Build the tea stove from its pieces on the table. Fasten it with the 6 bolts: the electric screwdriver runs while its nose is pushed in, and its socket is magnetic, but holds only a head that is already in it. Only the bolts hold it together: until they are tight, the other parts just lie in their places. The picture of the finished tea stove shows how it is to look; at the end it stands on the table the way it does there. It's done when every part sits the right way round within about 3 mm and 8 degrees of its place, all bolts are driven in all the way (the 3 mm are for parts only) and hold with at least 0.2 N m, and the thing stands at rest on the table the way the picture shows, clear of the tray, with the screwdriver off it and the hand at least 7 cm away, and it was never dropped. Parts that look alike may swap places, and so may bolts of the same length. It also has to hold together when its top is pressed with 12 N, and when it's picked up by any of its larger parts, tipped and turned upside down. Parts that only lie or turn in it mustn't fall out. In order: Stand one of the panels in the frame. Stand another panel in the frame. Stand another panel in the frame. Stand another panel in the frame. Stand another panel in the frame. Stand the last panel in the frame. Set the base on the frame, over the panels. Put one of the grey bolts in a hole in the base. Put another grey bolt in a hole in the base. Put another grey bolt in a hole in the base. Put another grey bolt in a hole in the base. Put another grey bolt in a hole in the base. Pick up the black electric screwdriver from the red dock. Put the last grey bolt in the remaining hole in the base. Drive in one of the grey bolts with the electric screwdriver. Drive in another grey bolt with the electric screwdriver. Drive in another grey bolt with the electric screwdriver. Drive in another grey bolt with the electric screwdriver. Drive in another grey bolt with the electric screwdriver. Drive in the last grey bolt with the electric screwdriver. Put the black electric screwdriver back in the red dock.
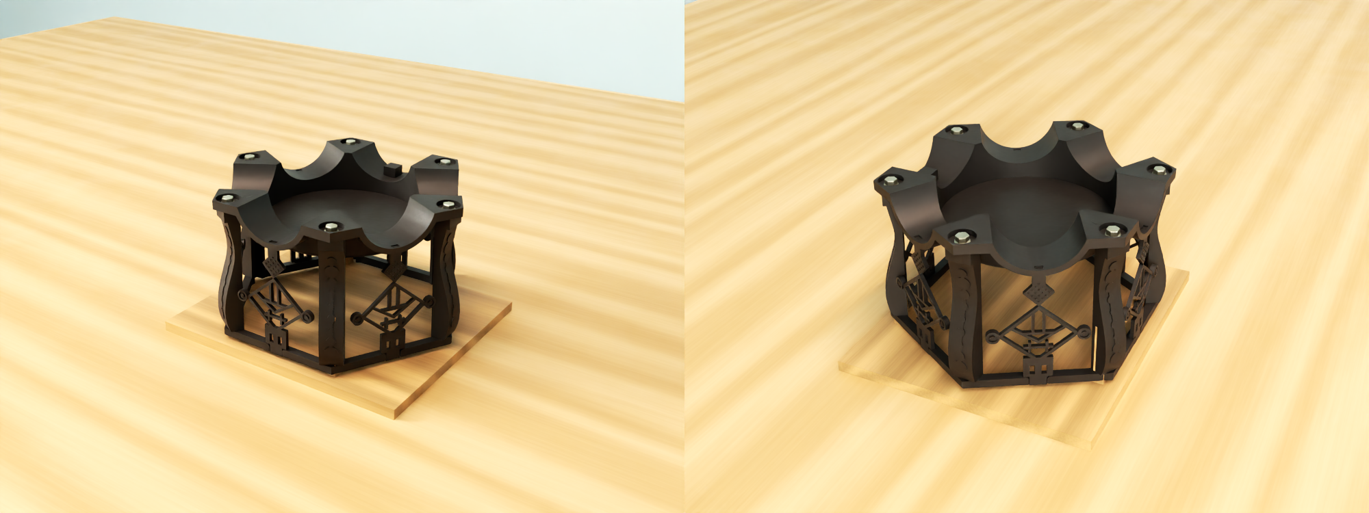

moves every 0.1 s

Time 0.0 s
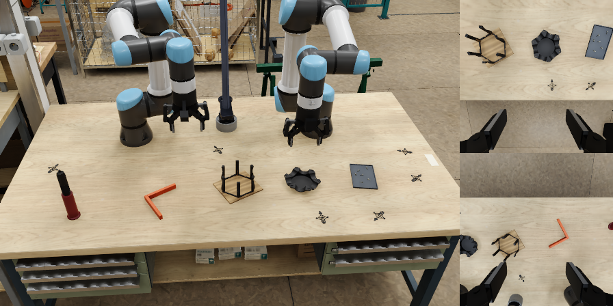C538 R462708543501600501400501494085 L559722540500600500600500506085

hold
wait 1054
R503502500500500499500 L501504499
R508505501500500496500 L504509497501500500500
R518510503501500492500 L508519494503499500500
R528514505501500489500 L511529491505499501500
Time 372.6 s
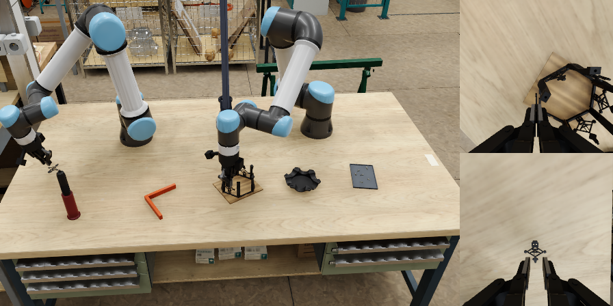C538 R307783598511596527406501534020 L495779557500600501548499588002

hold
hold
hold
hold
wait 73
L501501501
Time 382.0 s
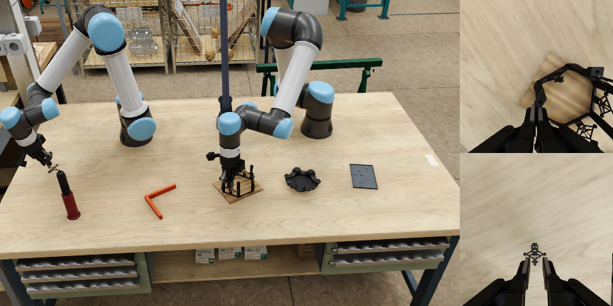C538 R307785598510596527406501534020 L496782559500600501548499588002

L500503500
hold
L500500500
hold
hold
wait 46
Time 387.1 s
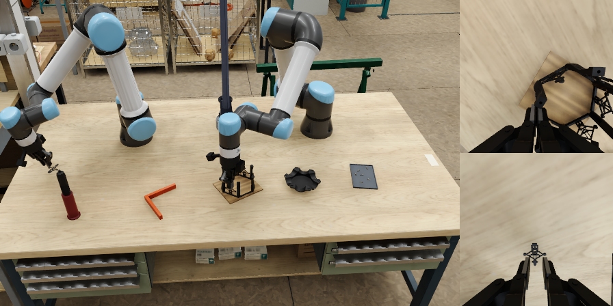C538 R307785598510596527406501534020 L496782559500600501548499588002

hold
hold
hold
hold
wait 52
L500500500500500500509
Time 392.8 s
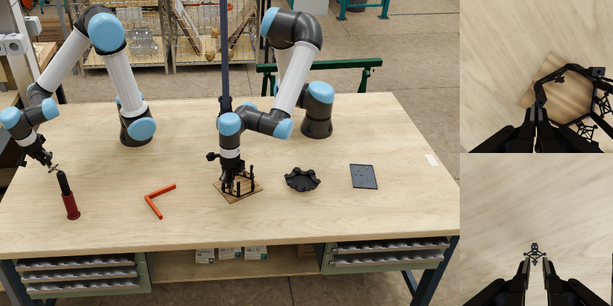C538 R307785598510596527406501534020 L496782559500600501548499588002

hold
R500502500
R502507501
R503511503
R503513503
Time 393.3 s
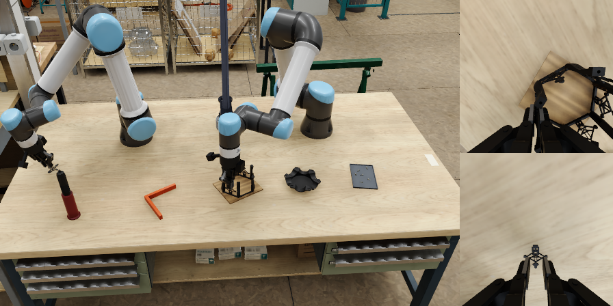C538 R308788599511596527406501534020 L496782559500600501548499588005

R502512501 L500500500500500500506
R501509500
R500506500 L500498500
R500506500 L500493500
R500505500500500500491 L500486500
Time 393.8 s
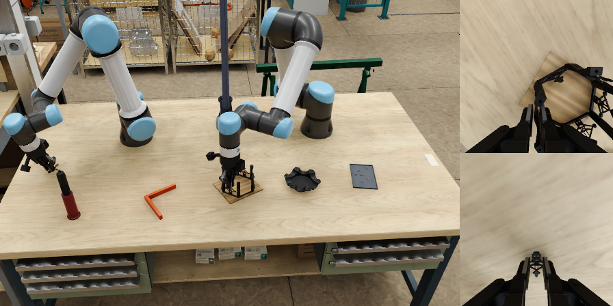C538 R308793599511596527406501534020 L496781559500600501548499588011

L501478500
R500501499 L501471501
L501464505
R500501500499500500496 L501465512
L502472524
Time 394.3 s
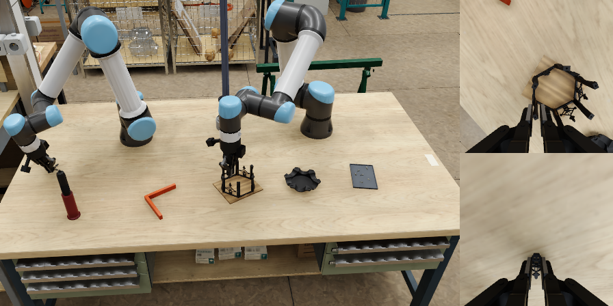C538 R308793599510596527406501534013 L497765561500600501548499588011

L503483533
L502489531
L502493525
L502495515
L501497508
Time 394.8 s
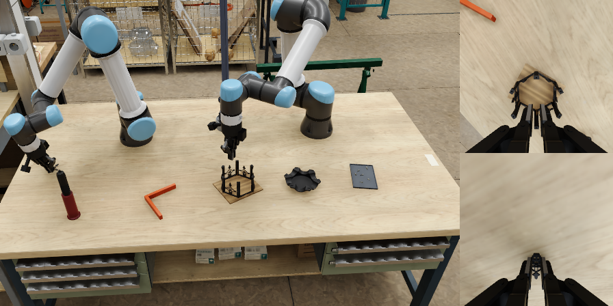C538 R308793599510596526406501534013 L498759575500600501548499588011

L500499504
hold
hold
hold
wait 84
R501497499
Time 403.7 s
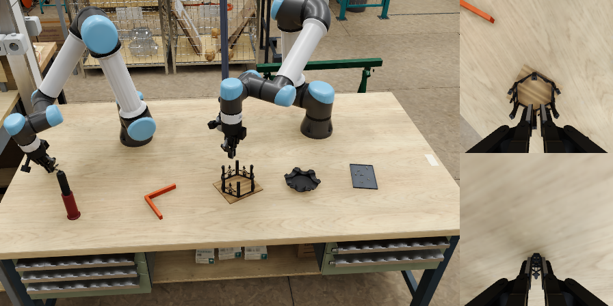C538 R308793599510596526406501534013 L498758576500600501548499588011

R502490499
R512483498500502499500
R527480496500505497500
R540481495501508496500
R547486495501510494500
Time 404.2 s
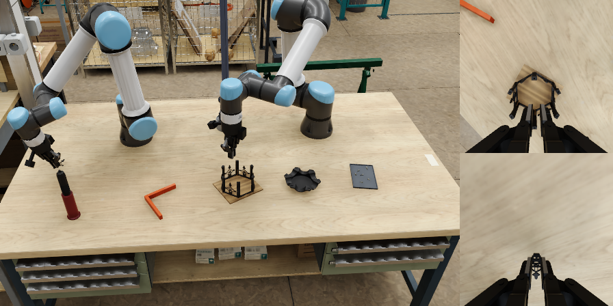C538 R319785597515596526409503540013 L498758576500600501548499588011

R551489495501510494500
R552489495501510494500
R553489495501511494500
R551491496501511493500
R550491495501511493500
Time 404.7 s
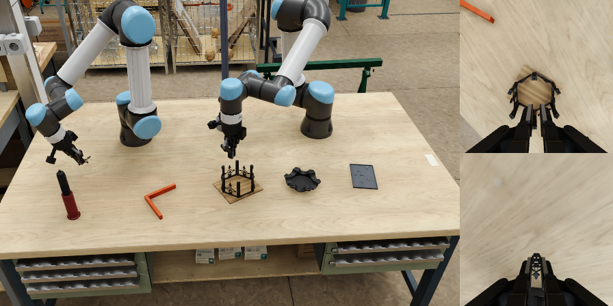C538 R347779595529593523419511557013 L498758576501600501548498588011

R550489494502511493500
R551489493502510493500
R551490494502510493500
R552489494502511493500
R552489493503511493500 L500500500500500500507
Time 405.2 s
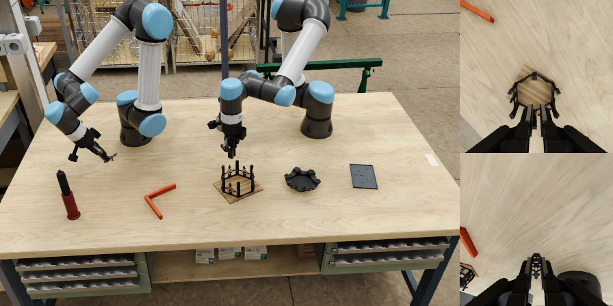C538 R371774592541589521431516571013 L498758576501600501548498588011

R552489493503510493500 L500499501500501501500
R552489494503510493500 L499499503500503503500
R551489496503510493500 L499497506499507506500
R551489497503510493500 L500496509499511510500
R551489496503510493500 L500495511498514513500
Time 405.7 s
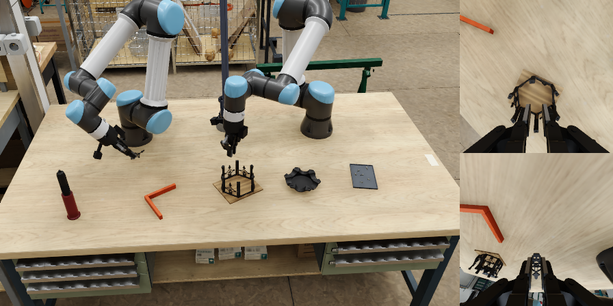C538 R402767589555582517449517584013 L498757579492600501557504582018

R550490496504510493500 L501495512497516514500
R550491498504510492500 L500494514495517515500
R550491500504510492500 L501494514494517516500
R551492502504509492500 L501493515494517516500
R551494505504509493500 L501493514493516515500
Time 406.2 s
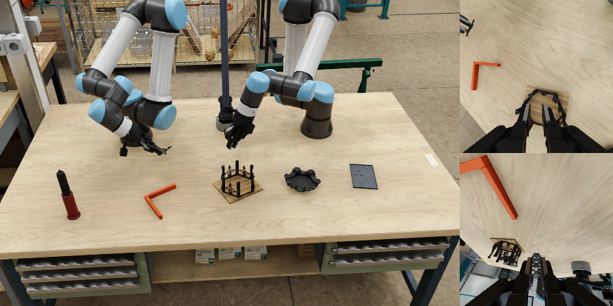C538 R430762588567573513466515593013 L498754586464593499575529560018

R552495506505509493500 L500494514491515515500
R552496507505509492500 L500495514491515515500
R553496508505509492500 L500495515490515515500
R552494510505509492500 L500494514489514515500
R548495512505509492500 L500493513489514514500
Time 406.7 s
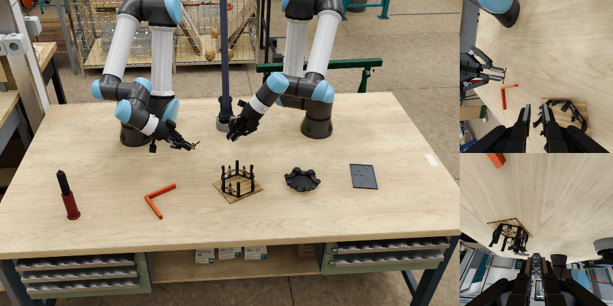C538 R455760592576564510480508598013 L498751593442581496576556532018

R544498513504508492500 L499494513488513514500
R537500513504507493500 L497497512489511512500
R531500512504506494500 L496499511491508510500
R523500509502504496500 L492503508495505507500
R515500505501502497500 L489507505
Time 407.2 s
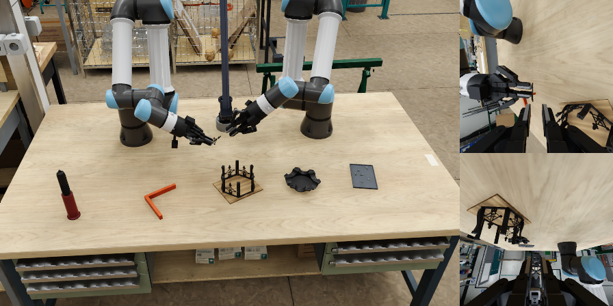C538 R476759599583555506493501600013 L496749600424565495565576504018

R507501502 L487510503
L487511501
L487511500
L489510500
R501500500 L492508500
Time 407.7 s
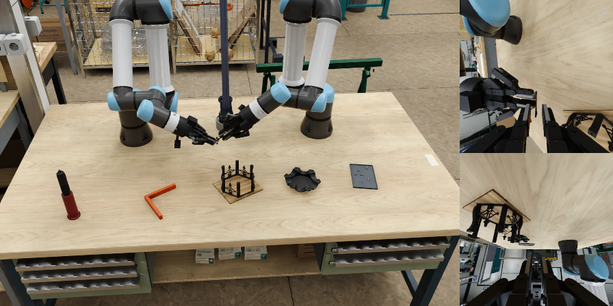C538 R478759600584554505493501600013 L490754601424565496565576504018

L495505499
L498502499
hold
hold
hold
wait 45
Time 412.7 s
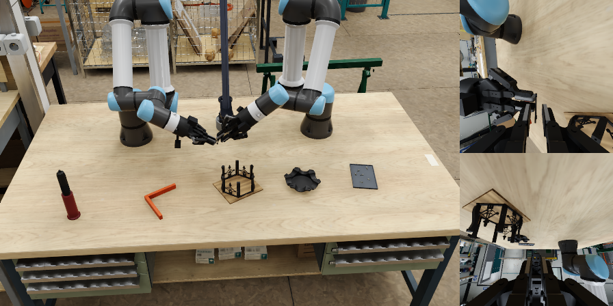C538 R478759600584554505493501600013 L488756601424564496564576504018

L499500500500500500493
L499499500
L499499499
hold
hold
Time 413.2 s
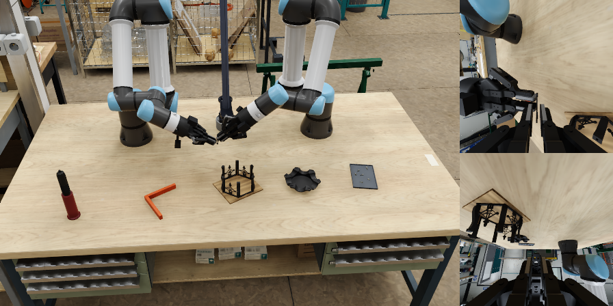C538 R478759600584554505493501600013 L488756600424565496564576504011

L500499500500500500489
hold
hold
hold
hold
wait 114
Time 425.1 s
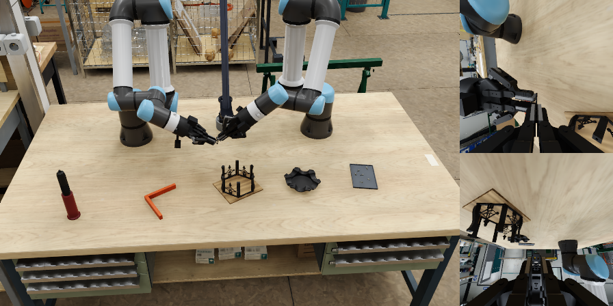C538 R478759600584554505493501600013 L488756600424565496565576504002

R500500500500500500515
R500500500500500500507
hold
hold
hold
hold
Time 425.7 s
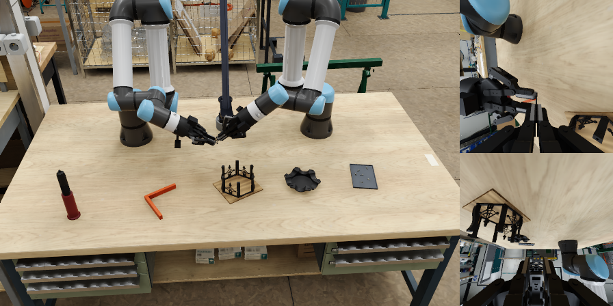C538 R478759600584554505493501600020 L488755600424564496564576504002

R498499500
R494497499
R488493499 L502500498499501499500
R481486499 L505499492496503496500
R476482499 L510496482493507491500
